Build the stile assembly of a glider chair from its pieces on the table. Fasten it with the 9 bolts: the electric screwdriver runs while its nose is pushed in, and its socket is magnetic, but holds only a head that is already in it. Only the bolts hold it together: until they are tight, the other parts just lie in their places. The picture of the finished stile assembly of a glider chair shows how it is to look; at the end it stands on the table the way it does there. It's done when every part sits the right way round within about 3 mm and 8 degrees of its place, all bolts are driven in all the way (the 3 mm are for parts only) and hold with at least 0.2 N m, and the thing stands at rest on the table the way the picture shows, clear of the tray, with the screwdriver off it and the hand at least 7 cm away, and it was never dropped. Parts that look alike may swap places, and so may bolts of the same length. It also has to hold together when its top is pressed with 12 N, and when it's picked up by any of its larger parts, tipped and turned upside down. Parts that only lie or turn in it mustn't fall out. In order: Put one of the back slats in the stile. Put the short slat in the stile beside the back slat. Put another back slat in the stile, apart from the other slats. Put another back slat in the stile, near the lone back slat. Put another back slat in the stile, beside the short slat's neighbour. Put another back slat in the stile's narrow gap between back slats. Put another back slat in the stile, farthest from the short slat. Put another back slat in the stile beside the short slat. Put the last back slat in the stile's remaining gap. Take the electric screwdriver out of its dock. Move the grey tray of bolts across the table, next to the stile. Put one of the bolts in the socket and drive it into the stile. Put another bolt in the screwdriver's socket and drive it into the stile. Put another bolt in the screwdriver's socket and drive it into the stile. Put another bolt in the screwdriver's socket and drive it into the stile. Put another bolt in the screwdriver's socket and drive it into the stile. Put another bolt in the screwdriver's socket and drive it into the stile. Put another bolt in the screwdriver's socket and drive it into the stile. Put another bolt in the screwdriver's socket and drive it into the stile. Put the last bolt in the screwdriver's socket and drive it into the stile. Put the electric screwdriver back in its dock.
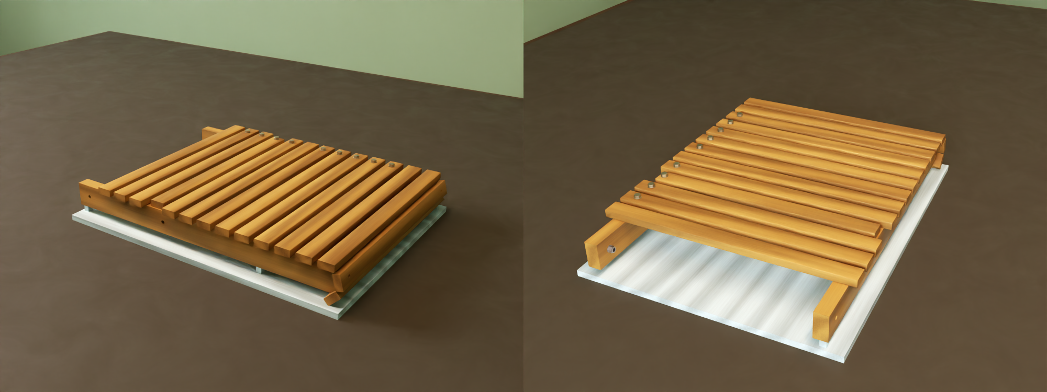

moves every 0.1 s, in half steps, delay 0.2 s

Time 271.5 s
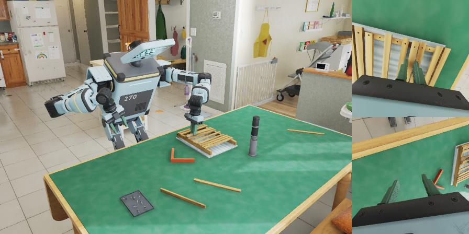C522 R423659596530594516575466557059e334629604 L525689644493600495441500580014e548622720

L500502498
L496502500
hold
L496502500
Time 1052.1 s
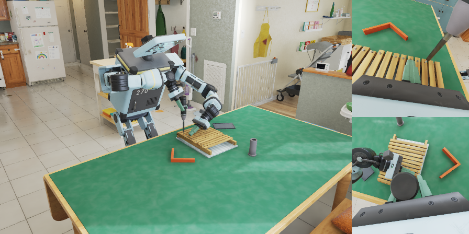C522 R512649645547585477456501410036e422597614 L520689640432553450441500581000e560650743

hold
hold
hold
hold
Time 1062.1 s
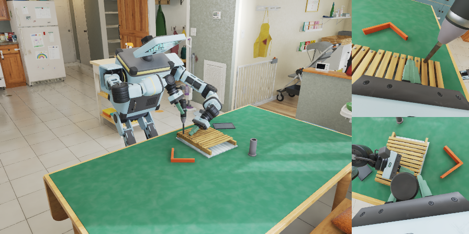C522 R512653645548585477456501410036e423612613 L519689640432553450441500581000e560651744

hold
hold
hold
R500514500
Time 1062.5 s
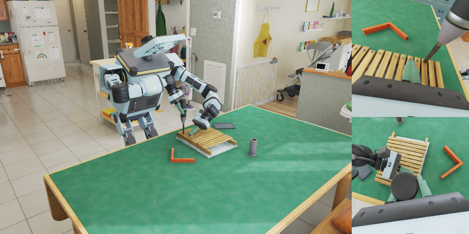C522 R511653645548585477456501410036e422612613 L519689640432553450441500581000e560651744

hold
hold
R500514498
hold
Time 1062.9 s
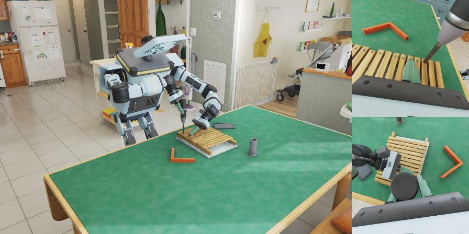C522 R511654645548585477456500410036e422612613 L519689640432553450441500581000e560651744

R500514500
R502514500
hold
hold
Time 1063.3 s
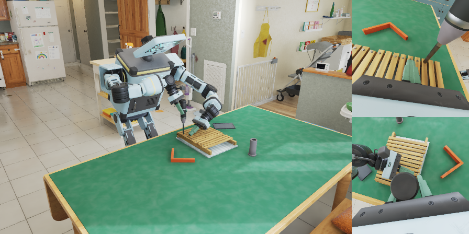C522 R511654645548585477456501410036e422612613 L519689640432553450441500581000e560651744

R500514500
hold
hold
R500514498
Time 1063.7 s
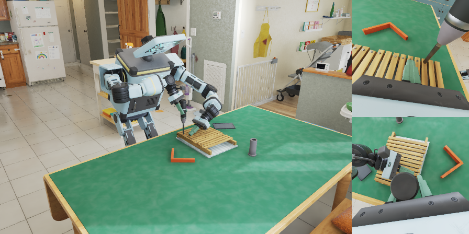C522 R512654645548585477456500410036e423612613 L519689640432553450441500581000e560651744

hold
R500516500
hold
R500514500
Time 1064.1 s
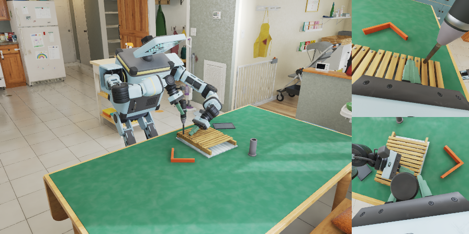C522 R511654645548585477456501410036e422613613 L519689640432553450441500581000e560651744

hold
hold
hold
hold
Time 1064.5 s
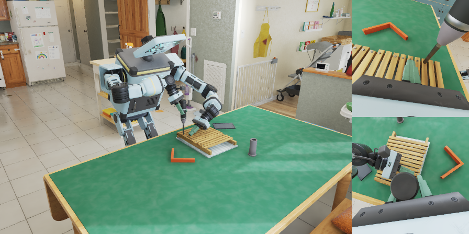C522 R511654645548585477456501410036e422613613 L520689640432553450441500581000e560651744

hold
hold
hold
hold
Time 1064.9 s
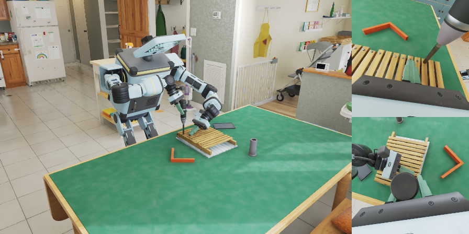C522 R511654645548585477456501410036e422613613 L519689640432553450441500581000e560651744

hold
Re502532502
hold
hold
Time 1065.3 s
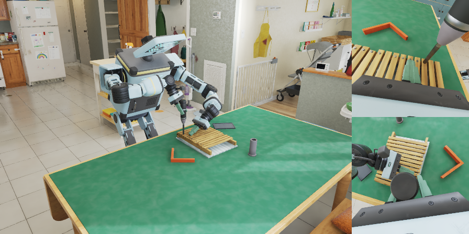C522 R511654645548585477456501410036e422613613 L519689640432553450441500581000e560651744

hold
hold
hold
hold
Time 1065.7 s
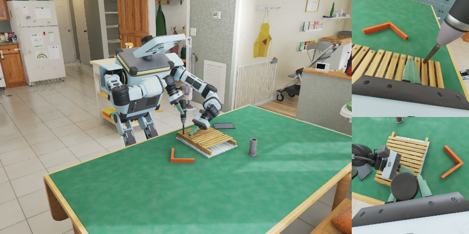C522 R511654645548585477456501410036e423616613 L519689640432553450441500581000e560651744

hold
hold
hold
hold
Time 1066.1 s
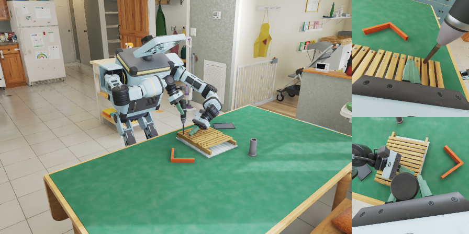C522 R511654645548585477456501410036e423616613 L519689640432553450441500581000e560651744

hold
hold
hold
hold
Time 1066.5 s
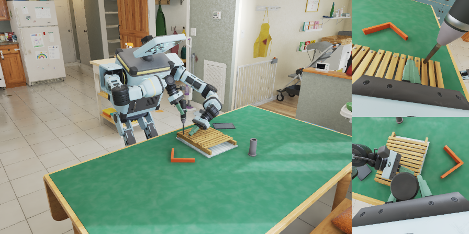C522 R511654645548585477456501410036e423616613 L519689640432553450441500581000e560651744

hold
hold
hold
hold
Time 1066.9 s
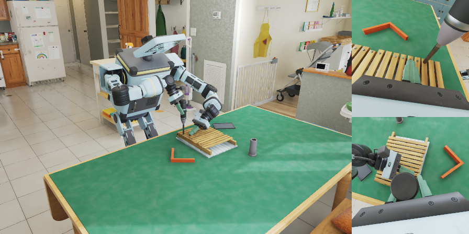C522 R511654645548585477456501410036e423616613 L519689640432553450441500581000e560651744

hold
hold
hold
hold
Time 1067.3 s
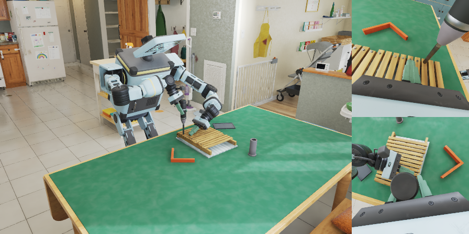C522 R511654645548585477456501410036e423616613 L519689640432553450441500581000e560651744

hold
hold
hold
hold
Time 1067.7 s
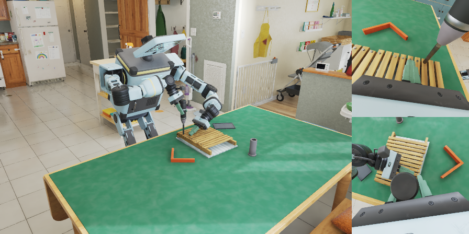C522 R511654645548585477456501410036e423616613 L519689640432553450441500581000e560651744

hold
hold
hold
hold
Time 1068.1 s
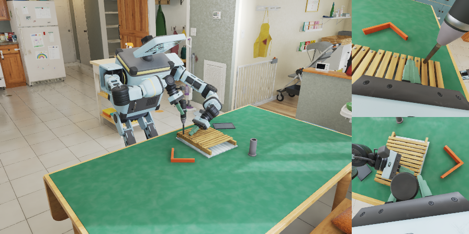C522 R511654645548585477456501410036e423616613 L519689640432553450441500581000e560651744

hold
hold
hold
hold
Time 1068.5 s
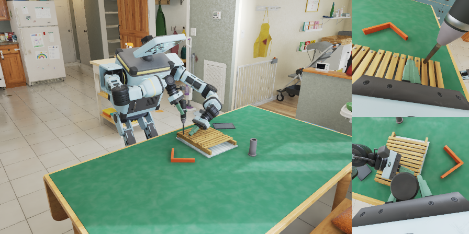C522 R511654645548585477456501410036e423616613 L519689640432553450441500581000e560651744

hold
hold
R500512500
R502510500
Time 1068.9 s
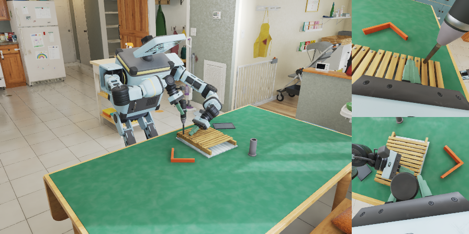C522 R511654645548585477456501410036e423616613 L519689640432553450441500581000e560651744

R500502500
R500494498
R500486500
R500476500
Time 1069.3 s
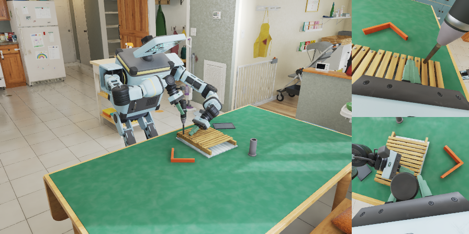C522 R512653645548585477456501410036e423615613 L520689640432553450441500581000e560651744

R500456502
R498442500 L500500502
R500436500 L504494504
R500432500 L509482509
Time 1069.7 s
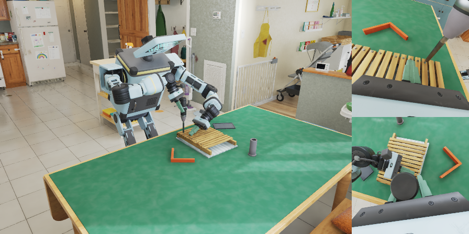C522 R512647645547585478456501410036e423611613 L520689640432553450441500581000e560651744

R500436502 L515466513
R500446502 L523458520502500498514
R500464500 L532456534504498494508
R500478500 L536460551507498488508
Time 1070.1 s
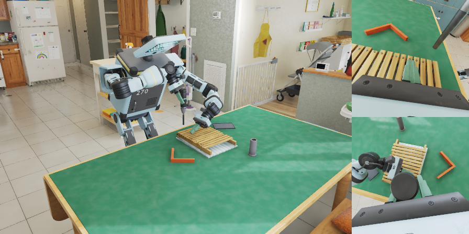C522 R511634645547585478456501410036e424604614 L522684642432554450441500581000e563647747

R500488500 L541466567511498485500
R500494500 L544472577513498481509
L548474584514498477500e527444566
L548474584514498477510
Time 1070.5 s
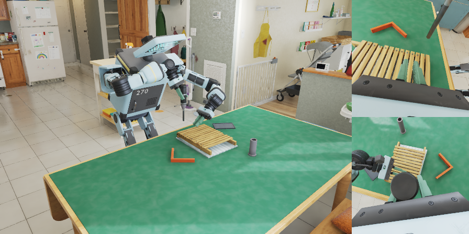C522 R512630645547585478456501410036e424602614 L529676652437561452440501580014e568641755

L546474584516498477500
L546472588516498477509
L546474590516498477500
L546476588516498477509
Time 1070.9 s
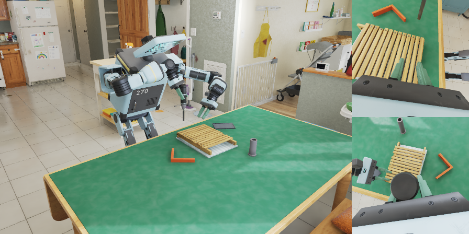C522 R512630645547585478456501410036e424602614 L540670672451577459438503579039e573627774

L546474588516498477500
L546474586514498477507
L542476577513500481500
L537480567513500483500
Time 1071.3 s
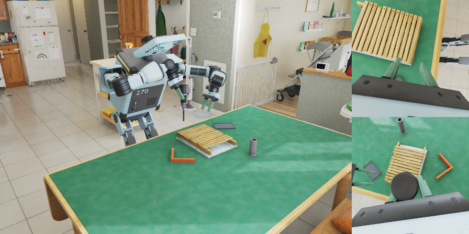C522 R512630645547585478456501410036e424602614 L549665689465587466437505578050e573622785

L527484548509500489500
L516490529505498492500
L507496513
L502498504502500498505
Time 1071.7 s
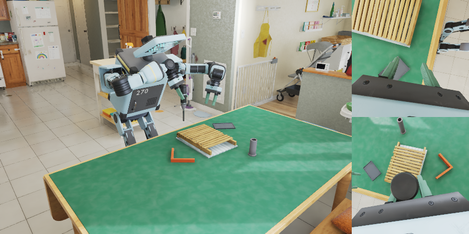C522 R512630645547585478456501410036e424602614 L557660704477594474437506578057e570617796

L500500500
hold
L498500500500500502497
hold
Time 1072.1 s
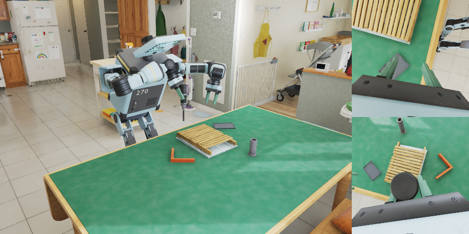C522 R512630645547585478456501410036e424602614 L558660705478594475437506577062e570617796

L500500500
hold
hold
hold
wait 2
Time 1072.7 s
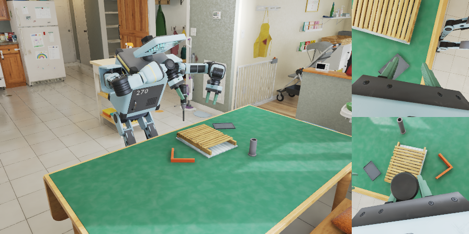C522 R512630645547585478456501410036e424602614 L558660705477594474437506577059e570617796

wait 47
B500501503
B501505514
B502510530
B503515546
B503520558
B504523566
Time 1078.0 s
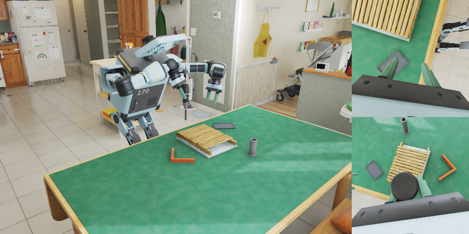C522 R517630649548585480460501408036e432602615 L560659711479594474434506575059e570617803

B504523568
B503522567
B503521561
B503517550
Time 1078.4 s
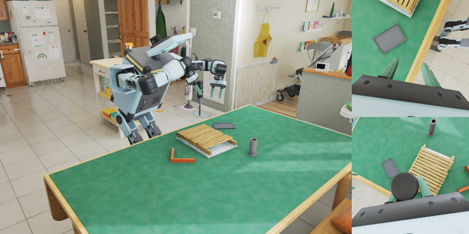C522 R542630672551585489478501403036e464602622 L573660741484594470421506561059e564617832

B502512536
B501506520
B501503510
B503504515
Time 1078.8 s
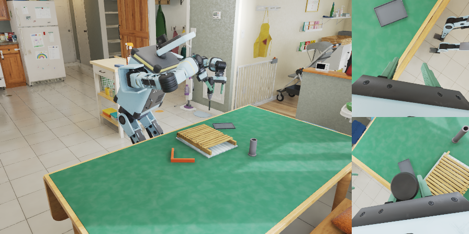C522 R559630695552586497494501400036e490602634 L578660769489594467412506547059e554617857

B506508530
B509513547
B511518559
B512520567
